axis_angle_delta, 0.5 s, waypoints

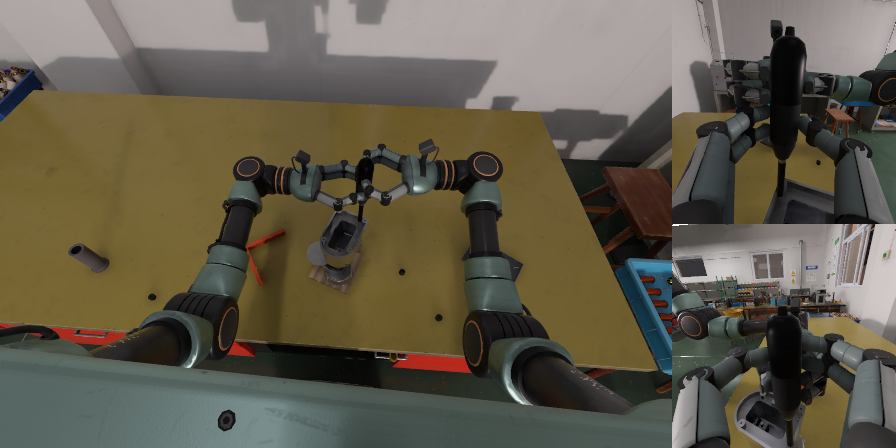R 525 -2 352, -11 99 1, 99 11 1, 27, tips 0 -21 128, 12 23 130, -12 23 130. L 528 -6 311, -4 -100 3, -100 4 -1, 26, tips 0 22 145, 12 -21 146, -12 -21 146. Base. Camera 123 7 799, 54 5 -84, 10 -100 0

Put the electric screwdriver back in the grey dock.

right position: 0.0 0.0 -0.2; rotation: -0.34 0.93 0.16 0.1; gripper: 1.2; thumb: 0.0 1.2 -0.5; index: 0.0 -1.0 -0.5; middle: 0.0 -1.2 -0.5
left position: 0.0 0.0 -0.3; rotation: 0.60 0.71 -0.38 0.3; gripper: 1.1; thumb: 0.0 -2.4 -1.0; index: 0.0 1.8 -0.6; middle: 0.0 1.8 -0.6
base: 0.0 0.0 0.0
